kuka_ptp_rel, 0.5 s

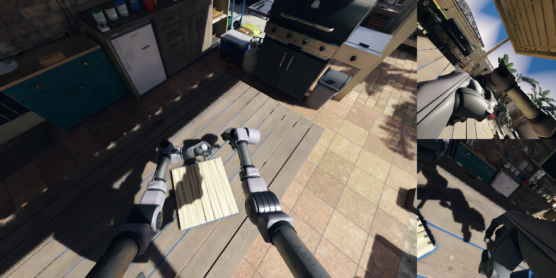R joints 38 -9 48 15 -56 -39, 658 -118 826, 0 1 -100, 80 61 0, 5, tips 15 32 108, 22 61 109, 5 44 74, -11 41 66, -27 37 59. L joints 31 -3 51 96 -85 -10, 513 -30 964, -55 -83 10, -84 54 -8, 0, tips 35 -63 103, 21 -37 69, 5 -36 68, -11 -33 63, -26 -33 57. Torso joints 599. Base. Head 0 60. Camera 227 0 1615, 50 0 -87, 0 -100 0

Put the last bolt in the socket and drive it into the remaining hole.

R: PTP_REL {A1 0.11, A2 0.03, A3 -0.85, A4 0.18, A5 0.70, A6 -0.25}
R: GRIP(5.3)
L: PTP_REL {A1 0.41, A2 0.08, A3 -1.45, A4 0.15, A5 -0.13, A6 -1.03}
SET_torso({t1 -1.3})
